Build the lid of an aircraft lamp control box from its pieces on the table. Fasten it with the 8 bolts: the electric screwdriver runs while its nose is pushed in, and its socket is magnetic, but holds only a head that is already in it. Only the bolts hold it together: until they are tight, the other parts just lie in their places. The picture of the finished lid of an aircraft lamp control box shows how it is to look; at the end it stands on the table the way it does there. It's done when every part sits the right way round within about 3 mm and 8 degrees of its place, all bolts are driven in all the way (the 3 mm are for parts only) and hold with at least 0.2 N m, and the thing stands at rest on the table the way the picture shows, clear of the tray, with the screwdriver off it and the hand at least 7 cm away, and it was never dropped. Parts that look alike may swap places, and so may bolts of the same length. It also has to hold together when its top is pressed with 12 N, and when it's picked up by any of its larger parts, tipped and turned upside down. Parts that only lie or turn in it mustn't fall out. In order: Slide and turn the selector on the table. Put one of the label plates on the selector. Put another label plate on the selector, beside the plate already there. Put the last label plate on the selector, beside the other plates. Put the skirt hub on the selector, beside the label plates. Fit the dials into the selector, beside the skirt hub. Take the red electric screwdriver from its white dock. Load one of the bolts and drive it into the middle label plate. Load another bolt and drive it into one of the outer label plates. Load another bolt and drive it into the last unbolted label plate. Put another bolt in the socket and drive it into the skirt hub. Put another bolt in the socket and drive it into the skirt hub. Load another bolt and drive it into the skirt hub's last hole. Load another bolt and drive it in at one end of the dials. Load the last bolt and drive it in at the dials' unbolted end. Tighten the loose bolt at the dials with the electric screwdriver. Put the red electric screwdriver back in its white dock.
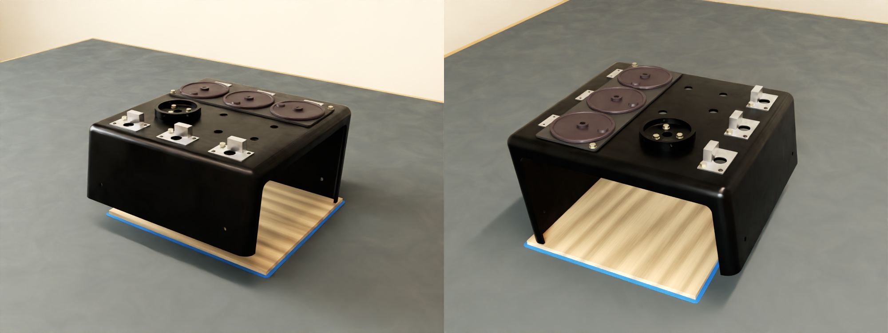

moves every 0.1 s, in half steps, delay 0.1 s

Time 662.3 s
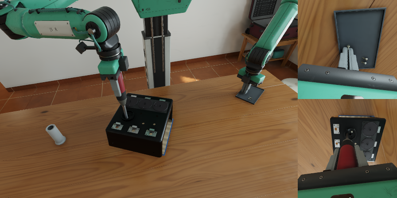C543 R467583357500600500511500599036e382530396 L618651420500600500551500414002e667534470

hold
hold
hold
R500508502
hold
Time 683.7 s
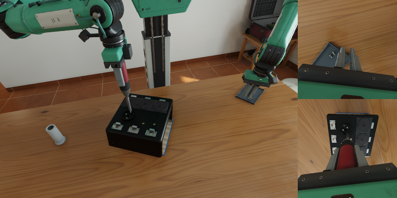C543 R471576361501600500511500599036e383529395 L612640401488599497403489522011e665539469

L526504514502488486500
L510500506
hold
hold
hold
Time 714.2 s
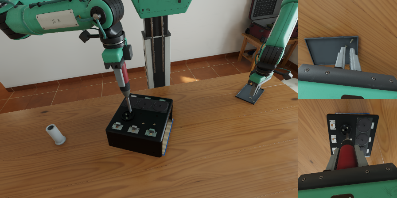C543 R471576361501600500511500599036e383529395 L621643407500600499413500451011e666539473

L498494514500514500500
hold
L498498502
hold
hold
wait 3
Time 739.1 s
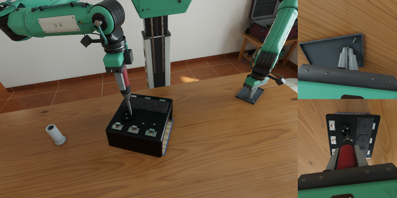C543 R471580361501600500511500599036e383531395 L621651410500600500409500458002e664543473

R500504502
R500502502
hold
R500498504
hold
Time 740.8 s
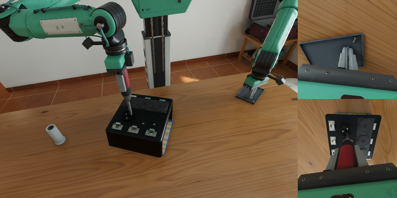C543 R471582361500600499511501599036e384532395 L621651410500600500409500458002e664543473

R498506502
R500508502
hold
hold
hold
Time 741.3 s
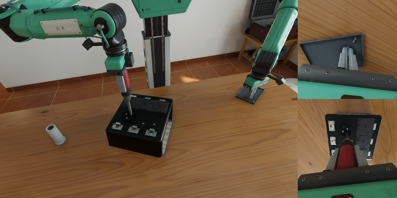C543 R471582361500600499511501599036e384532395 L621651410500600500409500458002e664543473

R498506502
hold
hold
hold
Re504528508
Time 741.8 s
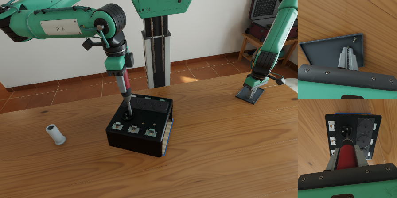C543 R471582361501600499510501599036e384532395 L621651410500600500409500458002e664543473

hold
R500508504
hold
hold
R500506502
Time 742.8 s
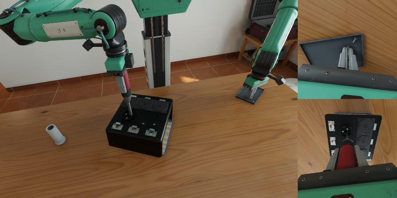C543 R471583361501600499510501599036e384535396 L621651410500600500409500458002e664542473

hold
hold
hold
R498508502
hold
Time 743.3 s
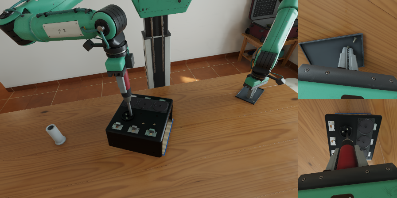C543 R471583361500600499510501599036e384535396 L621651410500600500409500458002e664542473

hold
R500508504
hold
hold
R498508502
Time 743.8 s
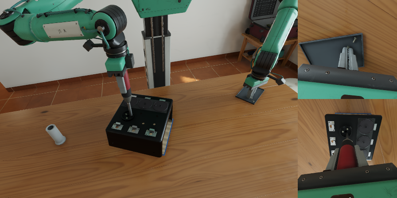C543 R471583361500600499510501599036e384535396 L621651410500600500409500458002e664542473

hold
hold
hold
Re510548512
hold
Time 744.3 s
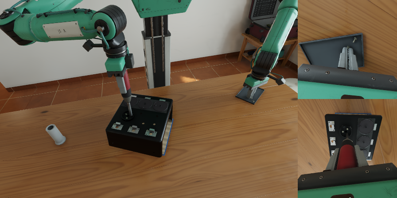C543 R471583361500600499510501599036e384535396 L621651410500600500409500458002e664542473

hold
hold
hold
hold
hold
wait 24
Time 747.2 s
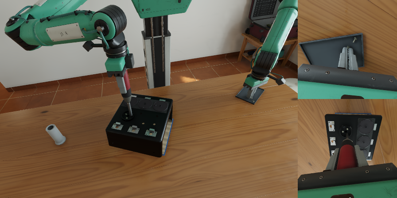C543 R471583361500600499510501599036e386541398 L621651410500600500409500458002e664543473

hold
hold
hold
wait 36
R500506502 L498496500
R500502502 L498490500
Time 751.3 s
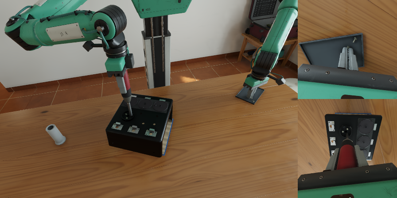C543 R471583361500600499510501599036e386541398 L621651410500600500409500458002e664543473

R498494502 L494478498498504502500
R498482504 L484462494498508506500
R502470504 L460458482496520516500e504482490
R512454504 L430464465492534528500
R532454500 L408474455488544536500
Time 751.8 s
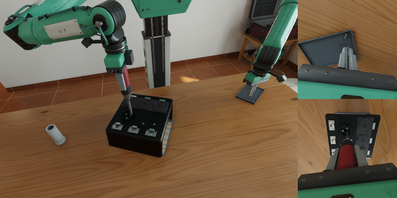C543 R471579361501600500511500599036e386540397 L615644407493600498406492468002e665540473

R558468497 L404476453486548538500
R576482497e563486447 L406474453482548538500
R584488499 L404470455476546538500
R584490503e570490453 L402470457474544536500
R582490505e570484455 L402470457470544536500
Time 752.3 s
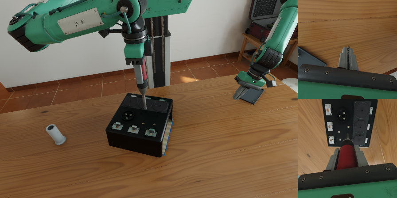C543 R488574360501600500511500599036e398537386 L590637394458591493409459512002e663544466

R582490503e568474457 L404470455468542536500
R582488503 L406468457466540534500
R584488503 L406466455462538534500
R582490503 L408468457458536534500
R576490503 L410470455456532534500
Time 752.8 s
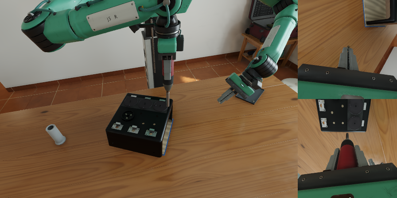C543 R510572360501600500511500599036e417534376 L566629383430570489437446556002e656553459

R564488503 L410468455454530534500
R546490500 L410468455452526534500
R528492500 L410466455452524532500
R514494502 L408466455450520532500
L408466453448516532500
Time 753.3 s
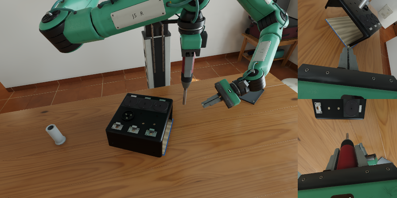C543 R524570360501600500511500599036e432534372 L543621370409540486470463588002e642570455

L414470457448514530500
L422470463452510528500
L436474471462506522500
L458482484474502516500
L478488492484500508500
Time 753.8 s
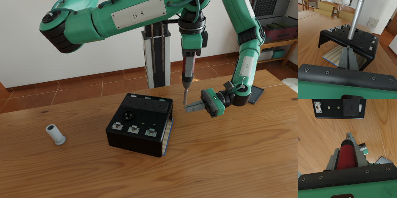C543 R524570360501600500511500599036e433534372 L524614360402511485484496599002e619586451

L490496498
L498498500
hold
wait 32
R498498502
R496502500
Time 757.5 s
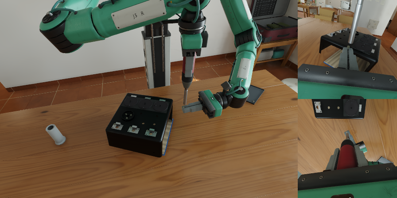C543 R524571360501600500511500599036e433534372 L522613359402508484484500599002e616588450

R494504498
R494506500
R496506500 L498496502
R498504502
R498504502
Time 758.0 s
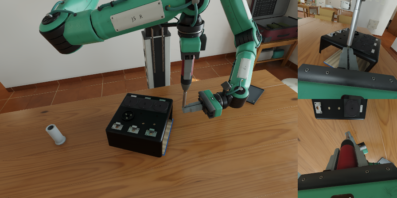C543 R523573359501600500511500599036e432535373 L522613359402508484484500599002e616588450

R498504504
R498506504
R498506502
R498508502 L500494502
hold
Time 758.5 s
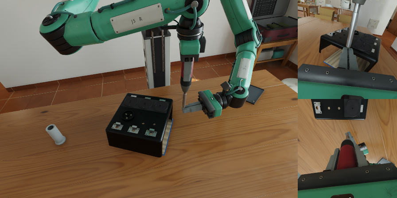C543 R523574359501600500510500599036e432536373 L522614359402509484484500599002e616588450

R500506504
R500506504
hold
hold
hold
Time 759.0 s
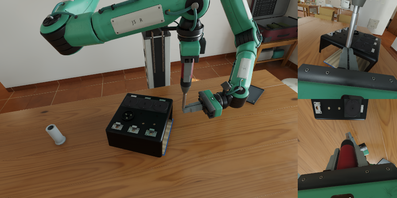C543 R523575359501600500510500599036e432536373 L522614359402509484484500599002e616588450

hold
R500496504
R500492504
hold
L500498502500500502500
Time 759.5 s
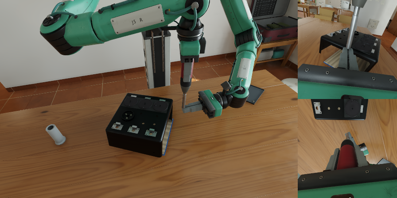C543 R523575360501600500511500599036e432536373 L522613359402508484484500599002e616588450

hold
L498498502
hold
hold
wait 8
R498496504 L500498502500500500514
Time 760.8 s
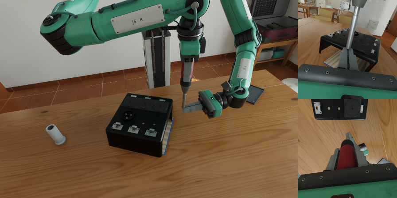C543 R523575360501600500511500599036e432536373 L522613359402507484484500599002e616588450

L500498502500500500506
hold
R500492502
R500488502
R500482502
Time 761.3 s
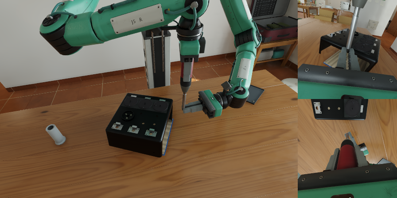C543 R523574360501600499511501599036e432536373 L522613359401507484484500599007e616588450

R498478504
R498482502
hold
hold
hold
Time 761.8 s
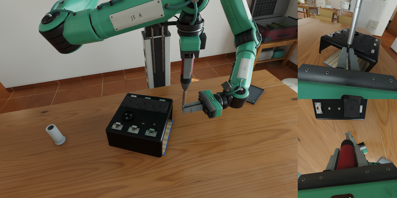C543 R523572360501600500511500599036e432535373 L522613359402507484484500599005e616588450

hold
hold
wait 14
R500494504 L500498502
R498490502 L506498504
R492488504e492486498 L520498506500500498506
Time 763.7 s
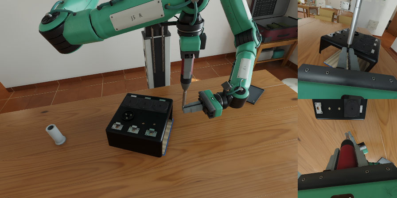C543 R523572360501600500511500599036e432535373 L522613359402507484484500599005e616588450

R474490508e470474498 L540498512504500496500
R452494514e448470504 L558502521514498490500
R434498519 L574514533532496480500
R424496523 L584524539546492470500
R420498525 L588532545554488465500
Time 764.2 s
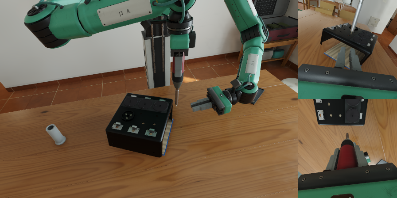C543 R514570362501600499511501599036e422530374 L534614363403517484482490598011e626583454

R416498521e420494529 L590534545554484465500
R416500521 L592534545552480464500
R416500523 L590532547550476464500
R416500525 L592530547548472462500
R416500527 L594532547548468462500
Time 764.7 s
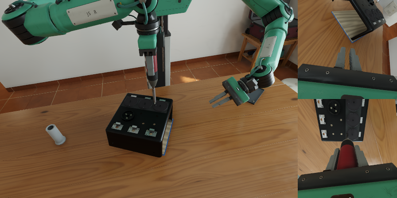C543 R493571367501600500511500599036e401529382 L557624374416553486459455579011e648564458

R420498527 L596530547544466462500
R420498527 L596530547542464462500
R420498525 L596528547538460460500
R420500523 L596526547534458460500e526454512
R424504521 L598524549532456460500
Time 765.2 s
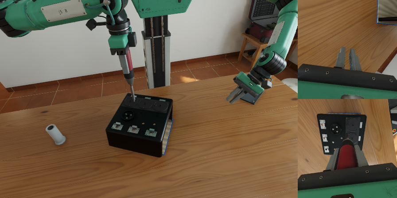C543 R472572373501600500510500599036e381527396 L582632386444582491423452541011e660548462

R438510517 L598524549528454460500
R464514510 L598524547524452458500
R488516506 L596522545520452460500
R500512502 L590520543516454462500
R502506500 L578518539512460466500
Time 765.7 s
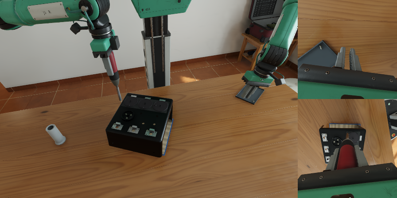C543 R459575377501600500510500599036e371525407 L608638398479598496402479494011e664540468

L554512529506472474500
L532506518504482484500
L514502510502492492500
hold
hold
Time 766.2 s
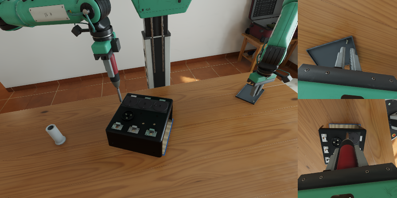C543 R459577377501600500511500599036e371525407 L621642404499600500404499471011e665539471

hold
hold
hold
hold
hold
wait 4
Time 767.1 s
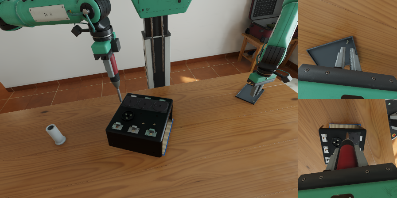C543 R459577377501600500511500599036e371525407 L621642404500600500404500471011e665539471

hold
hold
hold
hold
hold
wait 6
